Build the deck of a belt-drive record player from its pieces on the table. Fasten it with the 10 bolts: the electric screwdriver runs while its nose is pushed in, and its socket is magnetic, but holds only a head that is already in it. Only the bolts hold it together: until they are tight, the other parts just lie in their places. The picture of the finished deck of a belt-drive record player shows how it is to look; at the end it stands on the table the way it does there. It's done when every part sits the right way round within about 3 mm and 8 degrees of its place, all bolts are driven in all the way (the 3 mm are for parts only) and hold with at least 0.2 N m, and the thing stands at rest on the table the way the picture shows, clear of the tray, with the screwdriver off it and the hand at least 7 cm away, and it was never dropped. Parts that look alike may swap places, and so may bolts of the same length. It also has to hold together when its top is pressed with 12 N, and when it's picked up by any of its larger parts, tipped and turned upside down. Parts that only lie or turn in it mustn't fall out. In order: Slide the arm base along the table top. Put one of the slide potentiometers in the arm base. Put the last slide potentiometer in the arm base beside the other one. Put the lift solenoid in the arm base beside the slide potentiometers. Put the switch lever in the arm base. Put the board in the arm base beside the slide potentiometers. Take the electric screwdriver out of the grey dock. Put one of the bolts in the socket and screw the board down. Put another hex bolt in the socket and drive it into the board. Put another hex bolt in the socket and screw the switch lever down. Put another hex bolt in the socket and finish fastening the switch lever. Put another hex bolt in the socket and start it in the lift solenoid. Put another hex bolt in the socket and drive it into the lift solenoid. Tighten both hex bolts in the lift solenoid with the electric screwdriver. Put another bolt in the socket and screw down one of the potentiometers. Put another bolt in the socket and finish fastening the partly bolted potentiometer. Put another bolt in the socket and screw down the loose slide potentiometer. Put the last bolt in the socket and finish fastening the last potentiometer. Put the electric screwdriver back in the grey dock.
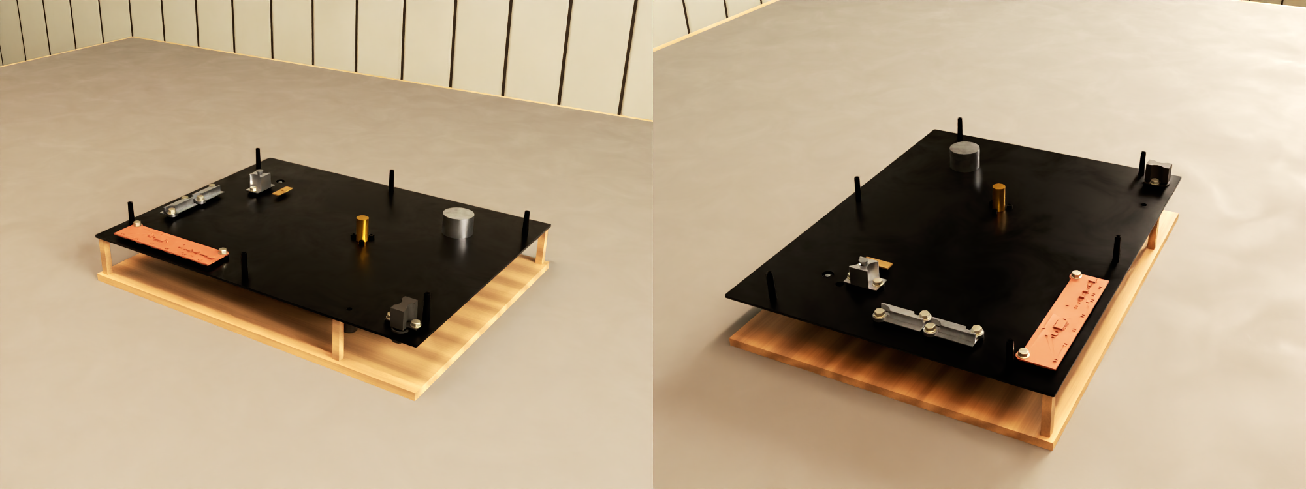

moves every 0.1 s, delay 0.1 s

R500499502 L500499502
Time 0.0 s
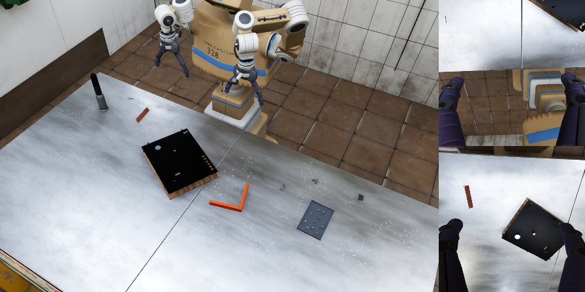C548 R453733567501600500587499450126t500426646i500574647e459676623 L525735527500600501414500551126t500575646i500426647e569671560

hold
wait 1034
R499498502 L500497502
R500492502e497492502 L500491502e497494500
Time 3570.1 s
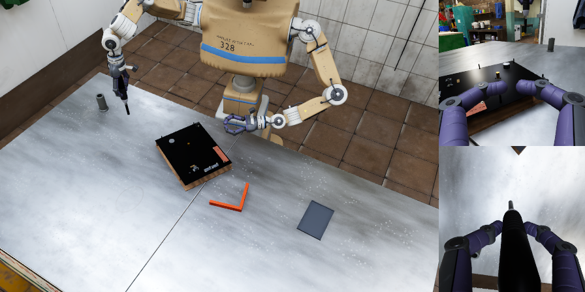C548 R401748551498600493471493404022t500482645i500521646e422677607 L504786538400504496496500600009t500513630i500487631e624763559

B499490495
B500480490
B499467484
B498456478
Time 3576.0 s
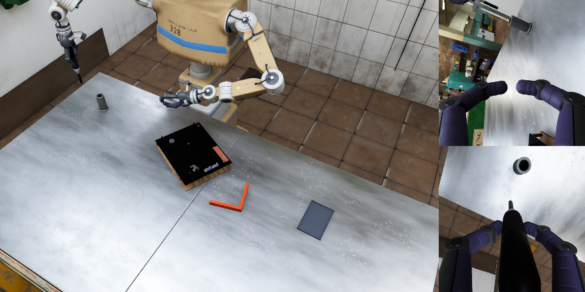C548 R339751604499600494502494400022t500482645i500521646e363675659 L438778565406532509533592521009t500513630i500487631e559741558

R512501497500482500500 L512490494461513493500
R512501497500482500500 L512490494462514493500
R511500496500482500500 L512490493462515492500
R511499496500482500500 L512489493461517492500
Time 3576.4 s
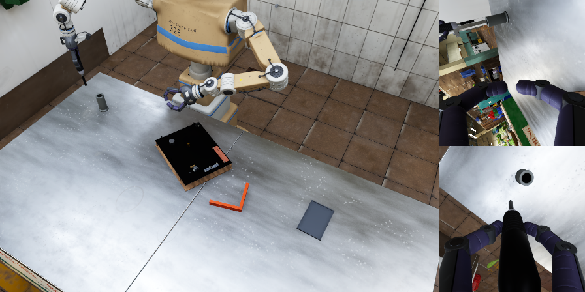C548 R344752603501600495528495404022t500482645i500521646e364674658 L443775562410544505539584461009t500513630i500487631e561733557

R511500496500482500500 L512489493462518491500e499476495
R512501496500481500500e503504493 L512489494463519490500
R512502497500482500500 L512490493465519490500
R513503497500483499500 L512491492465521490500
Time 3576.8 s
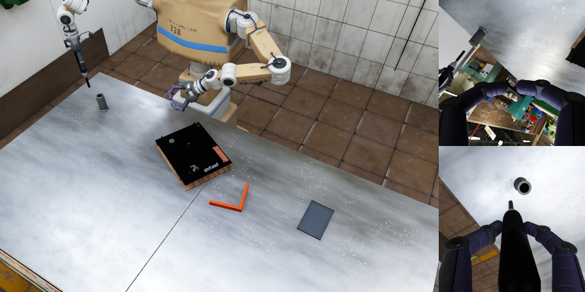C548 R349753601502600495553495416022t500482645i500521646e365675656 L449771558417556500529543415009t500513630i500487631e562724555

R513501496499483500500 L512490493466522490500
R513502496499482500500 L512490494467523489500
R512501497500483500500e502504493 L512489494467524488500
R511502498500485500500 L511489494468525488500
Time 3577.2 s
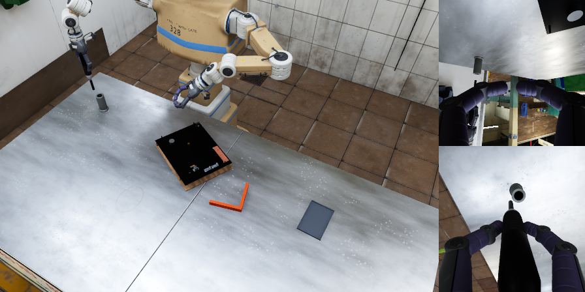C548 R354755599503600496573495432022t500482645i500521646e366675655 L454767555425566495500493400009t500513630i500487631e561716554

R508501498500488500500 L511490493469526487500
R506500499500490500500 L511490493470527487500e491479498
R505499500499492500500 L512489493472528487500
R506500500499492500500 L512489493473529486500
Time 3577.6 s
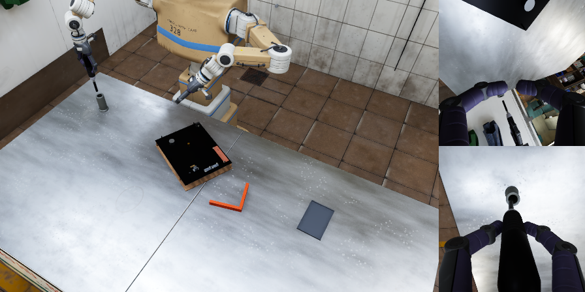C548 R357756598504600496584495446022t500482645i500521646e366675654 L458764551434575491459454421009t500513630i500487631e559708554

R504499500500495499500 L512489494473529486500
L512490494474531485500
R501498501500500500500 L513491494475532485500
L513491494477531485500
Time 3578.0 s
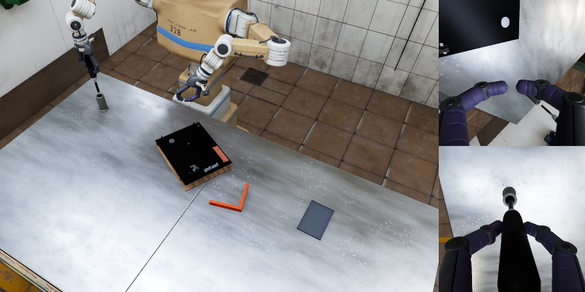C548 R358756597505600496587494451022t500482645i500521646e367675653 L464760548445583487423444469009t500513630i500487631e556701554

L513490493478532484500
L512490492479533484500e489481502
L512490493481534484500
L512490494482534483500e489476506
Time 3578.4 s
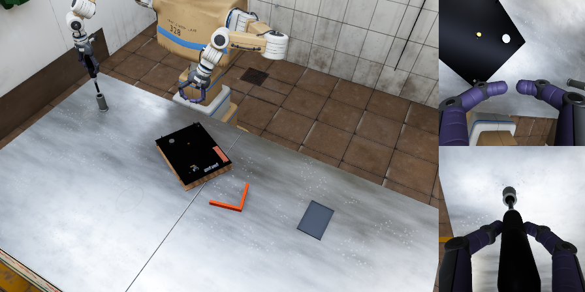C548 R358756597504600496587494451022t500482645i500521646e367675653 L470757544457589483412462527009t500513630i500487631e553693555

L512491494483534483500e488473508
L513490493484535482500e489474509
L513490493486536482500e488475509
L512490494487536482500e487476510
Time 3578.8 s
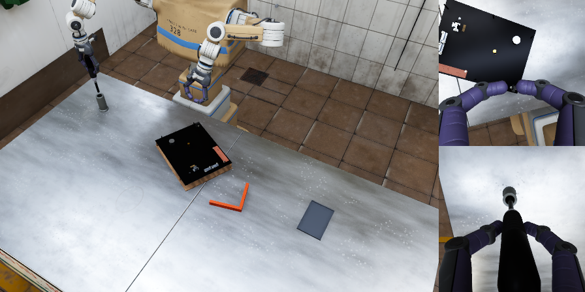C548 R358756597504600496587494451022t500482645i500521646e367675653 L475753541470593480433494574009t500513630i500487631e549682559

L510490494489535482500
L509491494490533483500e484478511
L507492495493526487500
L506494498496517491500
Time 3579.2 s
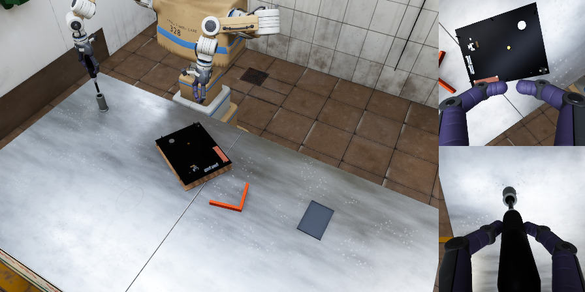C548 R358756597504600496587494451022t500482645i500521646e367675653 L480750538482596476478519596009t500513630i500487631e544674564

L504497500498510494500
hold
hold
hold
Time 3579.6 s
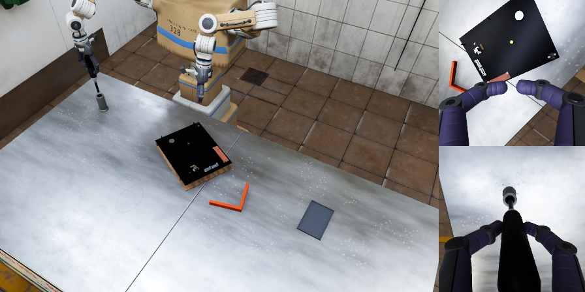C548 R358756597504600496587494451022t500482645i500521646e367675653 L481749537486596476491523597009t500513630i500487631e543673564

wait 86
R501499502
R501505502
R501512502
R500520502e491517495
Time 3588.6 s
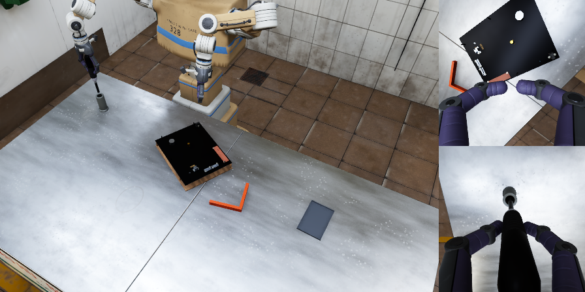C548 R358758597504600496587494451022t500482645i500521646e366677653 L481749537486596476491523597009t500513630i500487631e543673564

R500524502
R500526502
R501526501
R501527501e491522493
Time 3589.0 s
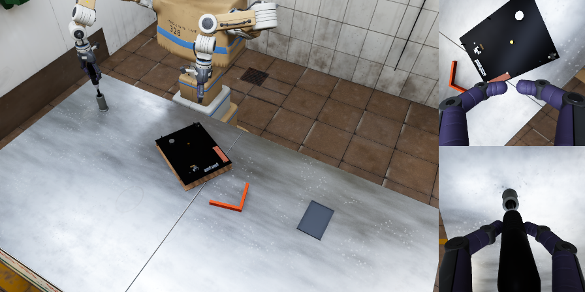C548 R358770597504600496587494451022t500482645i500521646e361684652 L481749537486596476491523597009t500513630i500487631e543673565

R502526502
R501521502 L501499501
R501514502
R500506501
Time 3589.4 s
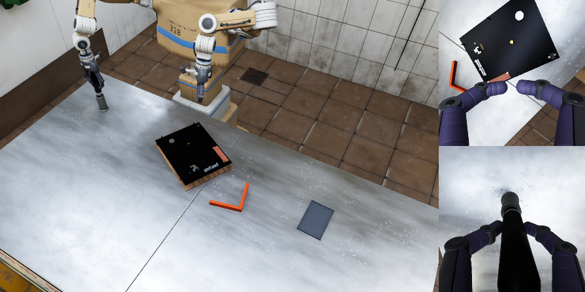C548 R358780598504600496587494451022t500482645i500521646e358691651 L481749537486596476491523597009t500513630i500487631e543672564

R501501501
hold
hold
hold
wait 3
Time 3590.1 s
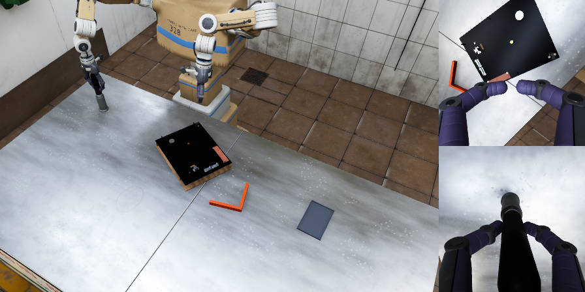C548 R358782597504600496587494451022t500482645i500521646e358692651 L481749537486596476491523597009t500513630i500487631e543672564

hold
R500499501
R500500501
R501500501
R501500502
R501501502
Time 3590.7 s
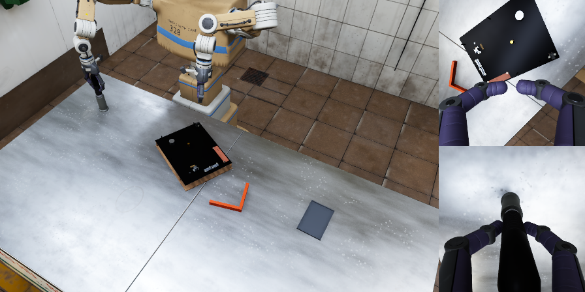C548 R358783597504600496587494451022t500482645i500521646e358692651 L481749537486596476491523597009t500513630i500487631e543672564

R501498501
hold
hold
R501498502
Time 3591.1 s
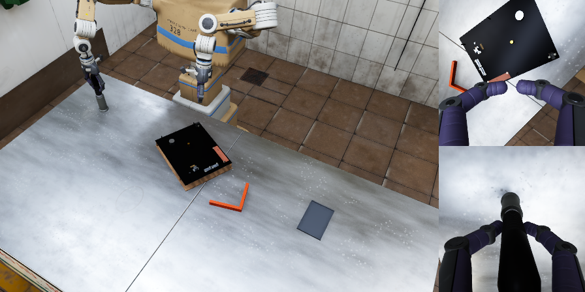C548 R358783597504600496587494451022t500482645i500521646e358692650 L481749537486596476491523597009t500513630i500487631e543672564

hold
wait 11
Rt500515494i500477491
Rt500499500i500499500
Rt500498500i500502500
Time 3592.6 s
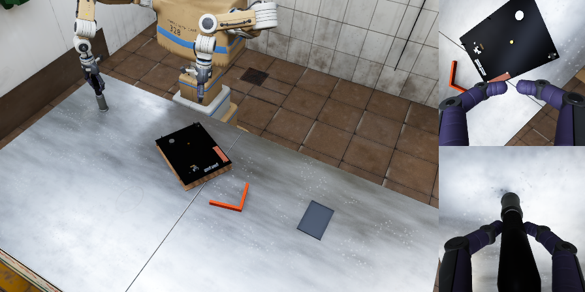C548 R358783597504600496587494451022t500482645i500521646e358692651 L481749537486596476491523597009t500513630i500487631e543672564

Rt500496500i500504500
Rt500489500i500510500
Rt500483500i500515500
Rt500488500i500510500
